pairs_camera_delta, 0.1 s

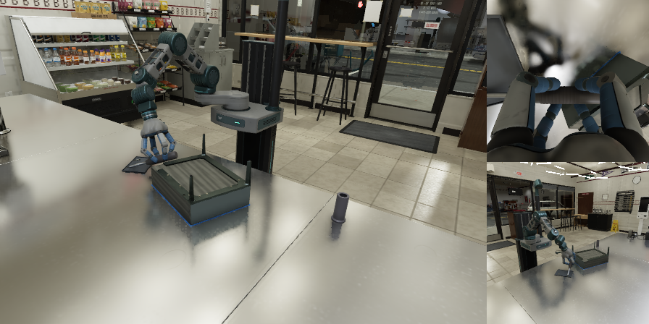R -332 -20 1295, 27 96 8, 55 -8 -83, 43, tips 0 -32 155, 31 0 156, 0 30 156, -30 0 155. Base. Camera 1358, 5 -91 -41

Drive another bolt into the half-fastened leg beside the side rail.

position x=+3 y=-3 z=-2 rotation rx=+0.0 ry=+0.5 rz=+0.2 grip=-15 thumb thumb_x=+1 thumb_y=+16 thumb_z=-6 index index_x=-35 index_y=+4 index_z=-20 middle middle_x=+9 middle_y=-34 middle_z=-19 ring ring_x=+26 ring_y=+4 ring_z=-13 | base forward=+0 left=+0 turn_left=+0.0
